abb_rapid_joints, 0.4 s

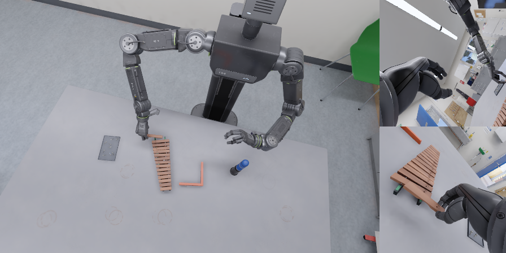R joints 35 81 -78 104 31 -21 53, 419 -393 53, -1 0 -100, 99 15 -1, 12, tips 12 28 104, 19 52 105, 5 52 105, -8 36 47, -18 36 43. L joints 1 32 -20 113 130 -48 -112, 408 39 261, 42 -84 -34, 23 47 -86, 32, tips 12 -17 105, 20 -61 106, 5 -62 106, -8 -34 56, -18 -33 50. Torso joints 780. Base. Camera 772 -102 1137, -40 -5 -92, -24 97 5
T_ROB_R: MoveAbsJ [34.7,80.7,-77.6,104.3,31.0,-21.2,52.9], vmax, fine, tool0;
T_ROB_R: g_MoveTo 11.8;
T_ROB_R: Set_thumb [12.4,27.8,103.5];
T_ROB_R: Set_index [19.2,52.0,104.5];
T_ROB_R: Set_middle [5.2,52.4,105.1];
T_ROB_R: Set_ring [-8.4,36.3,47.0];
T_ROB_R: Set_little [-18.3,35.6,42.6];
T_ROB_L: MoveAbsJ [1.3,31.8,-20.2,113.2,129.7,-48.0,-111.6], vmax, fine, tool0;
T_ROB_L: g_MoveTo 32.0;
T_ROB_L: Set_thumb [12.1,-17.2,104.9];
T_ROB_L: Set_index [19.8,-61.5,105.6];
T_ROB_L: Set_middle [5.2,-62.2,105.9];
T_ROB_L: Set_ring [-8.4,-33.8,55.6];
T_ROB_L: Set_little [-17.8,-32.9,50.2];
Set_torso [779.7];
Set_base [0.0,0.0,0.0];

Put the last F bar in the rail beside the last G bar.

T_ROB_R: MoveAbsJ [34.7,80.8,-77.5,104.7,30.7,-21.5,53.2], vmax, fine, tool0;
T_ROB_R: g_MoveTo 0.0;
T_ROB_R: Set_thumb [14.1,38.9,100.4];
T_ROB_R: Set_index [18.7,46.5,102.8];
T_ROB_R: Set_middle [4.9,47.2,103.5];
T_ROB_R: Set_ring [-8.7,35.9,46.4];
T_ROB_R: Set_little [-18.1,35.6,42.5];
T_ROB_L: MoveAbsJ [1.1,31.9,-20.0,113.2,129.9,-48.2,-111.8], vmax, fine, tool0;
T_ROB_L: g_MoveTo 31.9;
T_ROB_L: Set_thumb [12.2,-17.4,105.0];
T_ROB_L: Set_index [19.7,-61.0,105.6];
T_ROB_L: Set_ring [-8.5,-34.0,55.3];
T_ROB_L: Set_little [-17.6,-33.0,49.7];
Set_base [-1.3,3.7,0.0];
